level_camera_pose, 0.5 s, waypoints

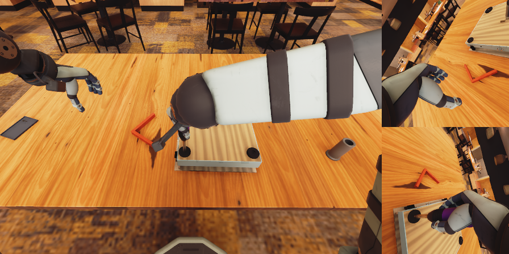R -25 369 300, 19 98 8, -50 3 87, 25, tips 13 12 104, 17 50 105, 3 48 105, -11 43 102. L -270 295 345, 0 100 1, -26 1 -97, 58, tips 13 -4 105, 18 -74 105, 4 -75 105, -10 -75 102. Base. Head 0 50. Camera 557, 0 77 64, 100 0 0
R494592325519598508450503587025t500500500i500500500m500500500r500500500 L433574336500600501474501403058t500500500i500500500m500500500r500500500 B500500500 E500500

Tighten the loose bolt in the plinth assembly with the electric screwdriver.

R494593325519598507450503587010t502520496i499487495m500491495
